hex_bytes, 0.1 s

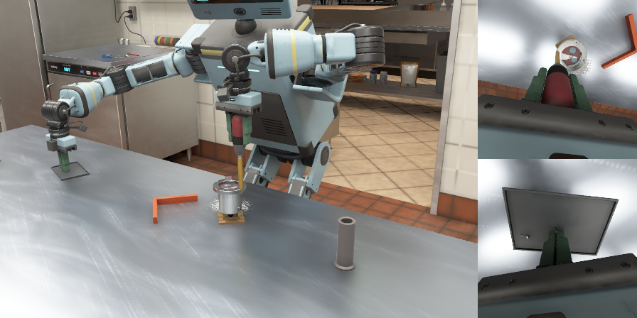R -628 615 1644, 0 100 0, 78 0 -63, 2. L -10 390 1227, 0 100 1, -80 0 60, 36. Base. Camera 630, -1 34 94, 100 3 0

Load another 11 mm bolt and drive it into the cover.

800800800800800800FFF7FE8017EF800800800C44800800800
